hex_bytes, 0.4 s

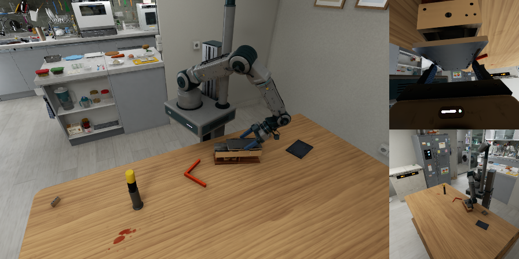R 256 695 832, -74 67 -4, 4 0 -100, 88. Base. Camera 811, -1 59 81, 100 2 0

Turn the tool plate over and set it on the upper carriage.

8308078157F87F78094AE800800800
